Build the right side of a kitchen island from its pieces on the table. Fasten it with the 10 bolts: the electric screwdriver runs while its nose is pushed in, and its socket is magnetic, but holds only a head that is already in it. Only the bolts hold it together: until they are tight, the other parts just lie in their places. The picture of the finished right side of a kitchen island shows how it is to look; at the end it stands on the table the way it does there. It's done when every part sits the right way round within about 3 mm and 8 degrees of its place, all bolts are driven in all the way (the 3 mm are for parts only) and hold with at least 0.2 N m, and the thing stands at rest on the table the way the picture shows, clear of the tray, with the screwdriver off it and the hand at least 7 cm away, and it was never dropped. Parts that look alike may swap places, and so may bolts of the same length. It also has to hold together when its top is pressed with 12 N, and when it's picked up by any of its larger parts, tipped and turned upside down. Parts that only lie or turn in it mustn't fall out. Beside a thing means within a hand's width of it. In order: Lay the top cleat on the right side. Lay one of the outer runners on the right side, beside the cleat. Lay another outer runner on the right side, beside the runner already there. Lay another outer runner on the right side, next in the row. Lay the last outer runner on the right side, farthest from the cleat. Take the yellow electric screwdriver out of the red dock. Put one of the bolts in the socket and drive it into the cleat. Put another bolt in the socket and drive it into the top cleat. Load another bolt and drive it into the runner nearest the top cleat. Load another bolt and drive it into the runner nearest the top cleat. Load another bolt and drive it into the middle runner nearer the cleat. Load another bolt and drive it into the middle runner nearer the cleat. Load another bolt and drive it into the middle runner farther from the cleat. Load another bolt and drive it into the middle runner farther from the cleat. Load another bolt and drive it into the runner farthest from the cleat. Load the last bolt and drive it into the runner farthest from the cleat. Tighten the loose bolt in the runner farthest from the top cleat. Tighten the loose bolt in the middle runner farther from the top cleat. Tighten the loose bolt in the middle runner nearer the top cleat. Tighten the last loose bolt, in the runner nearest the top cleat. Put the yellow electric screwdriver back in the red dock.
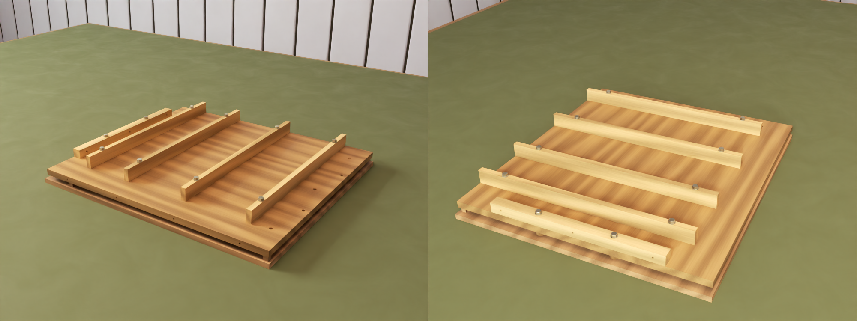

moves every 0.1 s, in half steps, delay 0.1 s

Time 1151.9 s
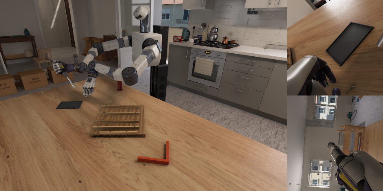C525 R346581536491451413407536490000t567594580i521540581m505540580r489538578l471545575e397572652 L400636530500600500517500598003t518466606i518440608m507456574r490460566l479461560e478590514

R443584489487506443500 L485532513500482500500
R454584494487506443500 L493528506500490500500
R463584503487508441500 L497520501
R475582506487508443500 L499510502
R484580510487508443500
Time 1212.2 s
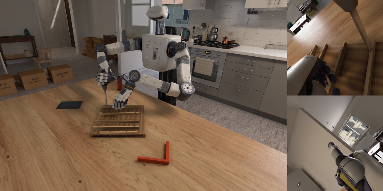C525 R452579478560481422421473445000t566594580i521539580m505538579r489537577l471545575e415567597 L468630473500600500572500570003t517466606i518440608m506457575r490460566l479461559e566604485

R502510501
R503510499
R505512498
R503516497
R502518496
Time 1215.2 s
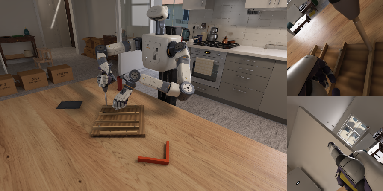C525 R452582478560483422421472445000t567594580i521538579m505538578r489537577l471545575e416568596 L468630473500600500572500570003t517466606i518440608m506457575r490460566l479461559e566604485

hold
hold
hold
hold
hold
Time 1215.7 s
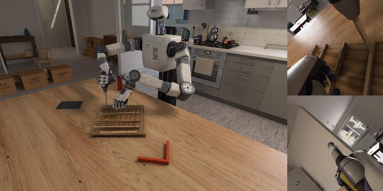C525 R452582478560483422421472445000t567594580i521538579m505538578r489537577l471545575e416568596 L468630473500600500572500570003t517466606i518440608m506457575r490460566l479461559e566604485

hold
hold
hold
hold
hold
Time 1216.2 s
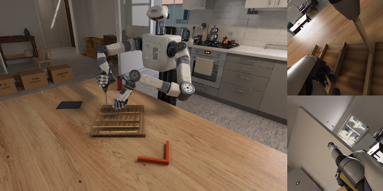C525 R452582478560483422421472445000t567594580i521538579m505538578r489537577l471545575e416568596 L468630473500600500572500570003t517466606i518440608m506457575r490460566l479461559e566604485

hold
hold
hold
hold
hold
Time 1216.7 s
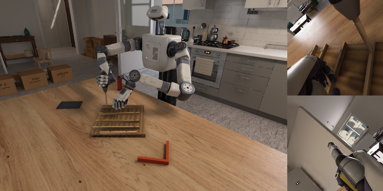C525 R452582478560483422421472445000t567594580i521538579m505538578r489537577l471545575e416568596 L468630473500600500572500570003t517466606i518440608m506457575r490460566l479461559e566604485

R501510498
R501512498
hold
hold
R500510500
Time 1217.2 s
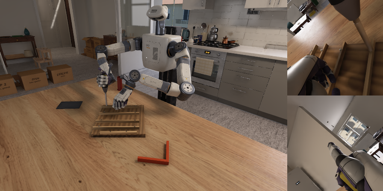C525 R452582477560483422421472445000t567594580i521538579m505538578r489537577l471545575e416569596 L468630473500600500572500570003t517466606i518440608m506457575r490460566l479461559e566604485

hold
hold
hold
hold
hold
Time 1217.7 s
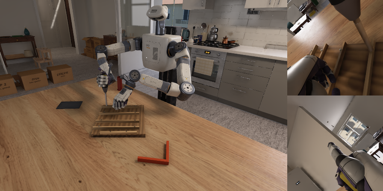C525 R452583477560483422421472445000t567594580i521538579m505538578r489537577l471545575e416569596 L468630473500600500572500570003t517466606i518440608m506457575r490460566l479461559e566604485

hold
Rr500501494
Rm500501493r500501493
hold
hold
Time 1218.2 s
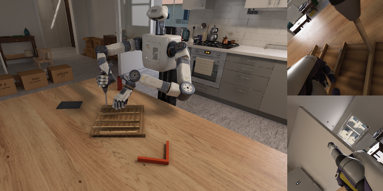C525 R452583477560483422421472445000t567594580i521538579m505537578r489537577l471545575e416569596 L468630473500600500572500570003t517466606i518440608m506457575r490460566l479461559e566604485

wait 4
R499504502
R497502503500500496500
R488498503500500491500
R475500502499500484500
R457502502499500473500e498508508
R443506500501500465500
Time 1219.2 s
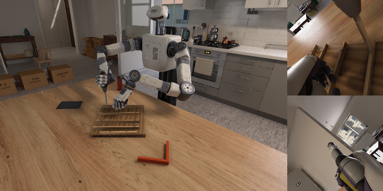C525 R449581478559479422420476445000t567594580i521538579m505537578r489537577l471545575e416569598 L468630473500600500572500570003t517466606i518440608m506457575r490460566l479461559e566604485

R434508500501500461500
R433512498501500459500
R437514497502500461500
R446518497503500466500
R461516499501500474500
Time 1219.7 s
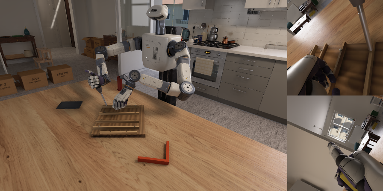C525 R434582477551463422417502445000t567594580i521538579m505537578r489537577l471545575e415572600 L468630473500600500572500570003t517466606i518440608m506457575r490460566l479461559e566604485

R474512499502500481500
R487506500501502489500
R496498500
R500494500
R502490501501500498500
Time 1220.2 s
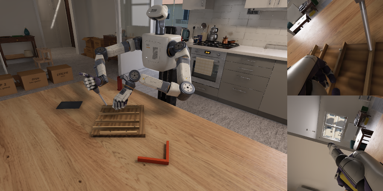C525 R429583477546458422417511445000t567594580i521538579m505537578r489537577l471545575e415573601 L467630473500600500572500570003t517466606i518440608m506457575r490460566l479461559e566604485

hold
hold
hold
hold
hold
hold
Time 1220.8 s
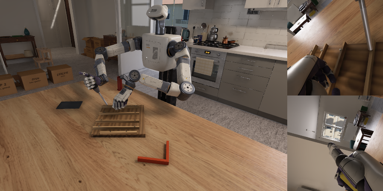C525 R429582477546457422417511445000t567594580i521538579m505537578r489537577l471545575e415573601 L468630473500600500572500570003t517466606i518440608m506457575r490460566l479461559e566604485

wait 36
R501488498 L500498496
R503468497e494478499 L499496482
R515450487498494508500 L498492466
R542452467498486523500 L498490453
R565460446496480538500 L497488446
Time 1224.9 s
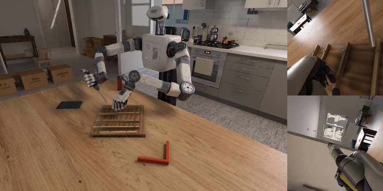C525 R432575475551459424419506442000t567594580i521538579m505537578r489537577l471545575e415568599 L467629468500600500572500570003t517466606i518440608m506457575r490460566l479461559e565603484

R580474436492476545500e535472428 L497494446
R581482434492474545500 L499502455
R580486438492476545500 L500512476
R565494451496480538500 L502516492
R540510470498488523500
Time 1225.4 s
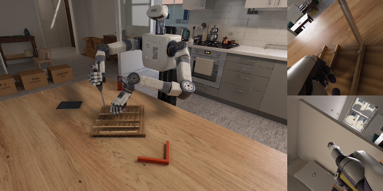C525 R451571461576478439435475428000t567594580i521538579m505537578r489537577l471545575e425562582 L467630459500600500572500570003t517466606i518440608m506457575r490460566l479461559e565601483

R517522488 L500504500
R503520499501500503500
R499510502 L499500502
R499506502
R501508503
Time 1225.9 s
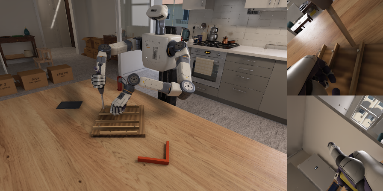C525 R453575459578481441438472427000t567594580i521538579m505537578r489537577l471545575e427564580 L467631459500600500572500570003t517466606i518440608m506457575r490460566l479461559e565601483

R502506501
R499506502
R500502500
hold
hold
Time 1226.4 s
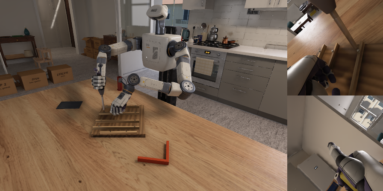C525 R454577459578481441438473427000t567594580i521538579m505537578r489537577l471545575e427565580 L467631459500600500572500570003t517466606i518440608m506457575r490460566l479461559e565601483

hold
hold
hold
hold
hold
R500498500499500502500
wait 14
R497502501
R496504500
R496508498
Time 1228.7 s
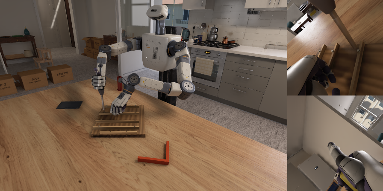C525 R453577459578481441438472427000t567594580i521538579m505537578r489537577l471545575e427565579 L467631459500600500572500570003t517466606i518440608m506457575r490460566l479461559e565601483

R497508497
R499510497
R500508500
R502508501
R502508501
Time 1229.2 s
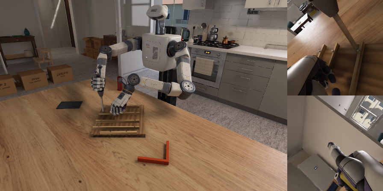C525 R453579459578481441438472427000t567594580i521538579m505537578r489537577l471545575e428567579 L467631459500600500572500570003t517466606i518440608m506457575r490460566l479461559e565601483

R503510499
R506510496
R506514496
R503516497
R500514500
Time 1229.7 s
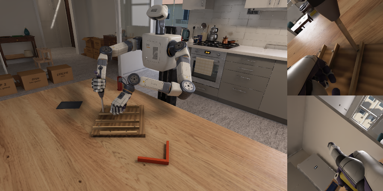C525 R453581459578482441438471427000t567594580i521538579m505537578r489537577l471545575e429568578 L467630459500600500572500570003t517466606i518440608m506457575r490460566l479461559e565601483

R500512500501500498500
hold
hold
hold
hold
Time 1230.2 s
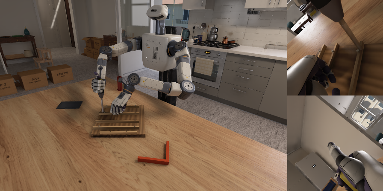C525 R453582459578484440438472427000t567594580i521538579m505537578r489536577l471545575e428567578 L467631459500600500572500570003t517466606i518440608m506457575r490460566l479461559e565601483

R503504499
hold
hold
hold
hold
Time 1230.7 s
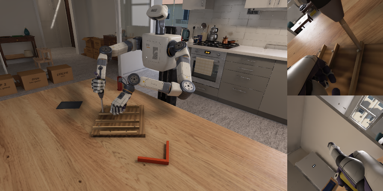C525 R453582459578484440438472427000t567594580i521538579m505537578r489536577l471545575e428567578 L467630459500600500572500570003t517466606i518440608m506457575r490460566l479461559e565601483

hold
R503506497
hold
hold
hold
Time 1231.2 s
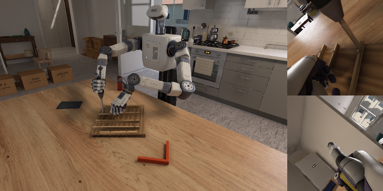C525 R453582459578484440438472427000t567594580i521538579m505537578r489536577l471545575e429567578 L467630459500600500572500570003t517466606i518440608m506457575r490460566l479461559e565601483

hold
hold
hold
hold
hold
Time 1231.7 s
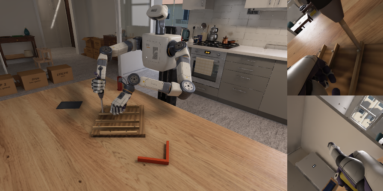C525 R453582459578484440438472427000t567594580i521538579m505537578r489536577l471545575e429567578 L467630459500600500572500570003t517466606i518440608m506457575r490460566l479461559e565601483

hold
hold
hold
hold
hold
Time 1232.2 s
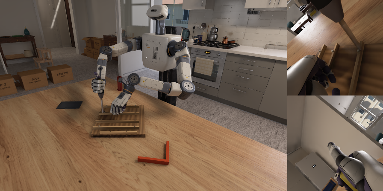C525 R453582459578484440438472427000t567594580i521538579m505537578r489536577l471545575e429567578 L467630459500600500572500570003t517466606i518440608m506457575r490460566l479461559e565601483

hold
hold
hold
hold
hold
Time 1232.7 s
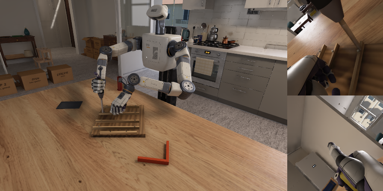C525 R453582459578484440438472427000t567594580i521538579m505537578r489536577l471545575e429567578 L467630459500600500572500570003t517466606i518440608m506457575r490460566l479461559e565601483

hold
hold
hold
R503508499
R505512498
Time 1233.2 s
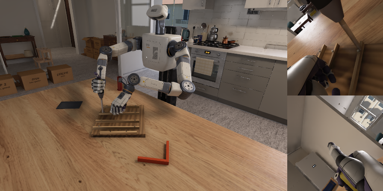C525 R453582459578484440438472427000t567594580i521538579m505537578r489536577l471545575e429567578 L467630459500600500572500570003t517466606i518440608m506457575r490460566l479461559e565601483

R505514498
hold
hold
hold
hold
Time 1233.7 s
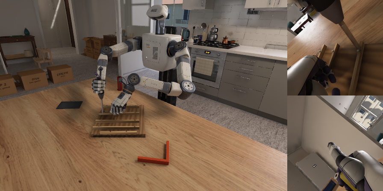C525 R453583459579484440438471427000t567594580i521538579m505537578r489536577l471545575e429568578 L467630459500600500572500570003t517466606i518440608m506457575r490460566l479461559e565601483

hold
hold
hold
hold
hold
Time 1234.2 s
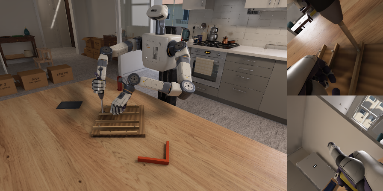C525 R453583459579483441438471427000t567594580i521538579m505537578r489537577l471545575e429568578 L467630459500600500572500570003t517466606i518440608m506457575r490460566l479461559e565601483

hold
hold
hold
hold
hold
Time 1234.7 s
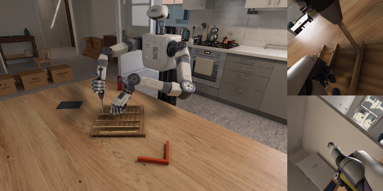C525 R453583459579483441438470427000t567594580i521538579m505537578r489537577l471545575e430568577 L467630459500600500572500570003t517466606i518440608m506457575r490460566l479461559e565601483

R500512500
hold
hold
R503512499
hold
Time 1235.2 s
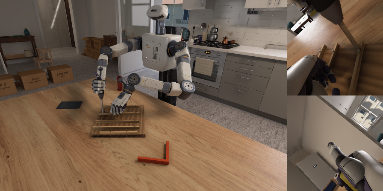C525 R453583459579483441438471427000t567594580i521538579m505537578r489537577l471545575e430568578 L467630459500600500572500570003t517466606i518440608m506457575r490460566l479461559e565601483

hold
hold
hold
hold
hold
